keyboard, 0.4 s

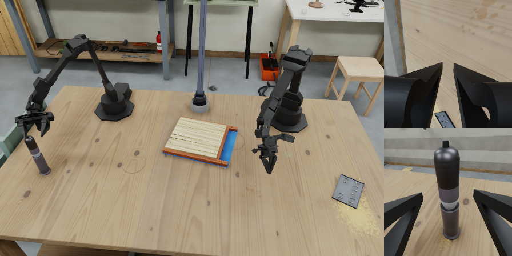R -665 839 895, 24 26 -94, -97 0 -25, 60. L 310 904 761, 13 76 -64, -5 65 76, 13. Camera 1005, 0 66 75, 100 0 0

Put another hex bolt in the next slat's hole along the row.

L> d86 f8 s22 i6 e4 l13
